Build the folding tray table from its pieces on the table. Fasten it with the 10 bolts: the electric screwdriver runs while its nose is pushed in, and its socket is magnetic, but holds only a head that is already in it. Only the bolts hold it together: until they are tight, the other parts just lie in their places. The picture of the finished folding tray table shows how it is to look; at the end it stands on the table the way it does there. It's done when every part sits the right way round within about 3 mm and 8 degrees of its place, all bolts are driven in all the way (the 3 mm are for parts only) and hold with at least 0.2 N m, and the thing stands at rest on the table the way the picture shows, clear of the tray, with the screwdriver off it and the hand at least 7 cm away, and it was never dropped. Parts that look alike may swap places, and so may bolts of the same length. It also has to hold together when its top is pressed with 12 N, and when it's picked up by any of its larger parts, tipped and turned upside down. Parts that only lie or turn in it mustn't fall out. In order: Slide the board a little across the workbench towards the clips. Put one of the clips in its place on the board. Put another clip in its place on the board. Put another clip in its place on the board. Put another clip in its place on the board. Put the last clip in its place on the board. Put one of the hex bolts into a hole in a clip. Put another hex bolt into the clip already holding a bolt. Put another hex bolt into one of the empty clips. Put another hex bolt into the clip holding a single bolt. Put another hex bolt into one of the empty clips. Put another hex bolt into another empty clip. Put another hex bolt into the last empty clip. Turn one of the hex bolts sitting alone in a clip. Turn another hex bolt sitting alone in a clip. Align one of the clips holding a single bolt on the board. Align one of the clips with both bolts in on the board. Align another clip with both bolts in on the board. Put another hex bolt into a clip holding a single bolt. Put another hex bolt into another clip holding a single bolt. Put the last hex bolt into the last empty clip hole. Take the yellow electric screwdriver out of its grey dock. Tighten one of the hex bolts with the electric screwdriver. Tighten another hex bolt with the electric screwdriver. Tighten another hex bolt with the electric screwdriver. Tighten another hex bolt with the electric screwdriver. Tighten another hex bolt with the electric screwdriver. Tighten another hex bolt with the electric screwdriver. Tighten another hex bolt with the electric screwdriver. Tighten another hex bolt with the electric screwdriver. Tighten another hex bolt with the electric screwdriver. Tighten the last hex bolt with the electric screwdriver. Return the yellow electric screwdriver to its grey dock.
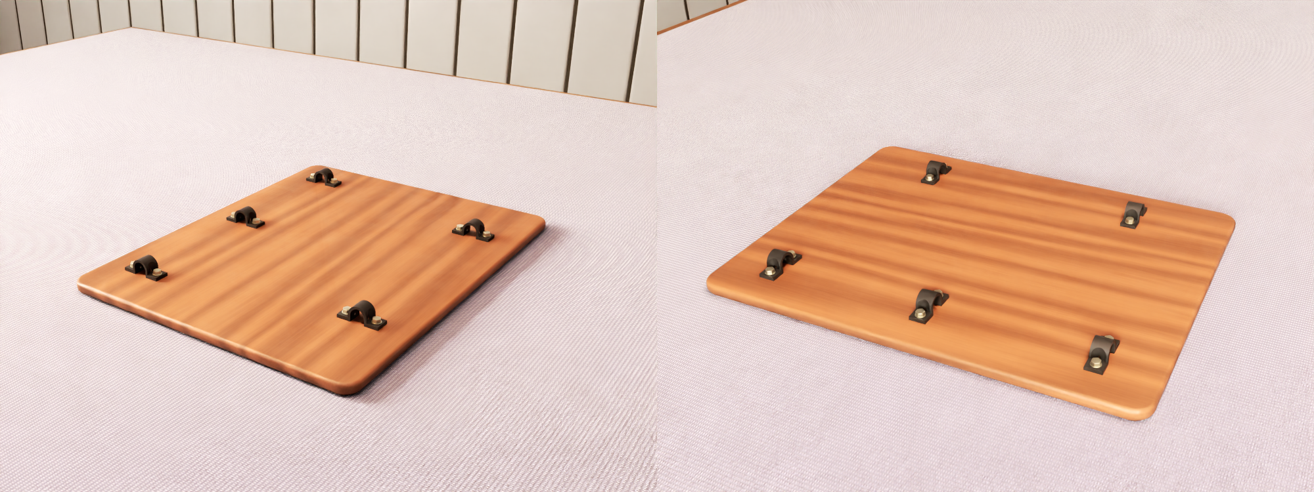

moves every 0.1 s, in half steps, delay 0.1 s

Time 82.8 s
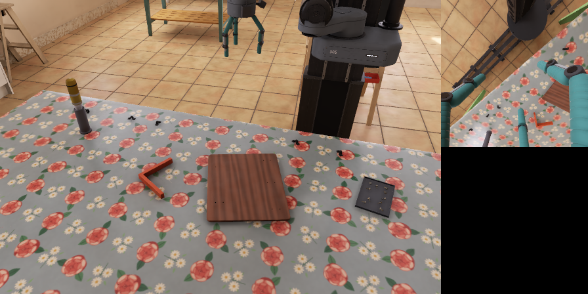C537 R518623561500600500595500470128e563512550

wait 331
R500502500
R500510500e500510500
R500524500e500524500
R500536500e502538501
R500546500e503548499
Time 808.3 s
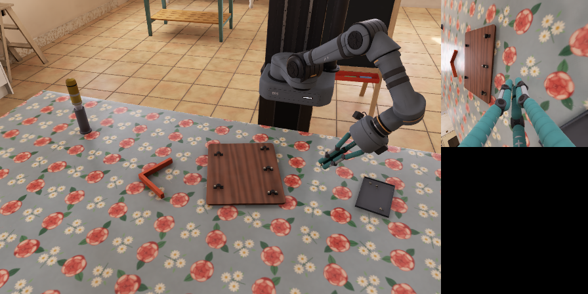C537 R582680465438576518551522583010e605588492

R451500522552452508500
R449500524554454509500
R450500524554456509500
R452500525556458507500
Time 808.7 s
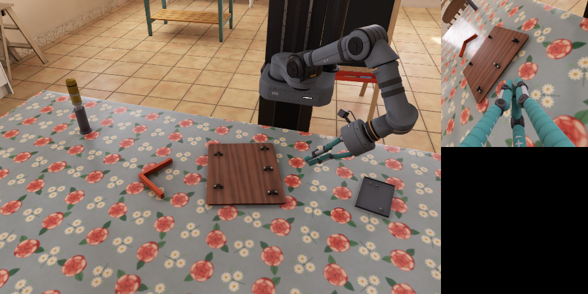C537 R569680470425562523515482597010e605591489

R453498523559462506500
R450498520559464506500
R448500519561466505500
R450502520562468503500
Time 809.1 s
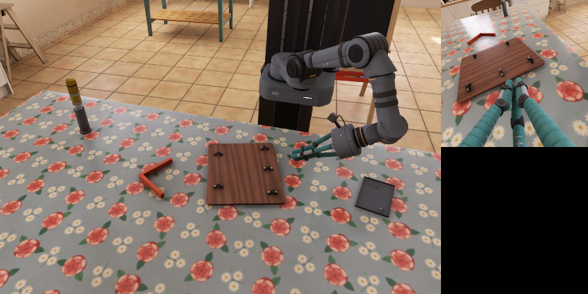C537 R560680474417549526494446584010e605596486

R451504522564470503500
R451504522564472503500
R451504522566476504500
R451506522562480503500
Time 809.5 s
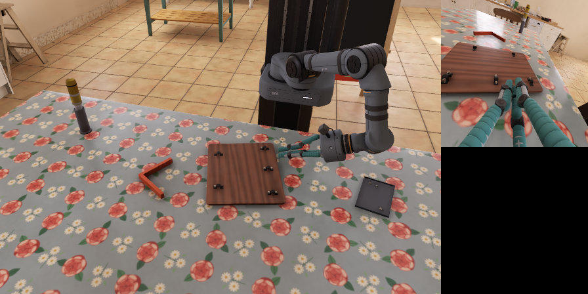C537 R549681479410533528482413546010e604604481

R458506520556482501500
R466508514546488502500
R476514509531492501500
R484522505519496500500
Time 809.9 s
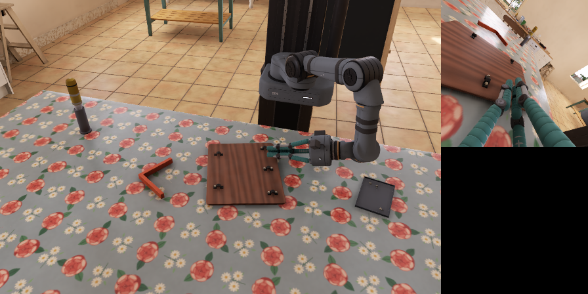C537 R541683482407522529481403512010e602611478

R492522504509498499500
R499518502
hold
R501502498
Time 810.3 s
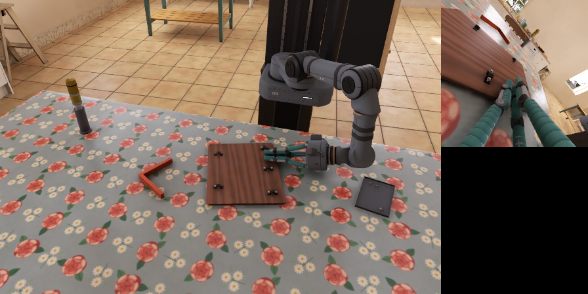C537 R540687482407521529481402508010e602615477

hold
R500500500
hold
hold
hold
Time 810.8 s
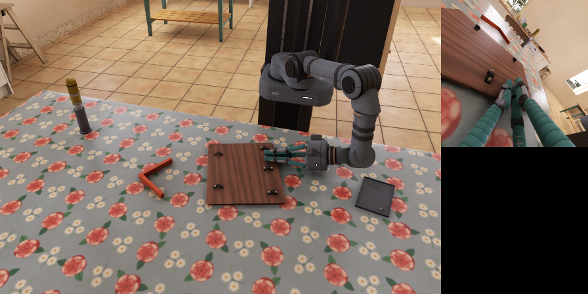C537 R540687482407521529480402508010e602615477

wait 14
R500502500
hold
hold
hold
hold
hold
hold
hold
R500502500500500500500
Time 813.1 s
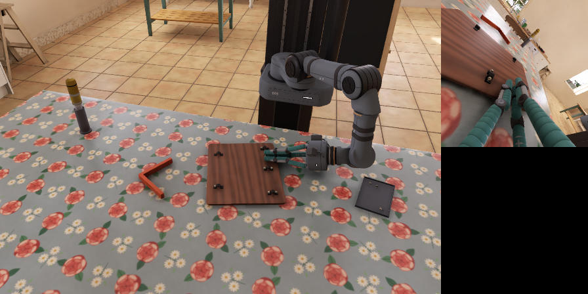C537 R540687482407521529481402508010e602615477

hold
hold
hold
R500502500500500500505
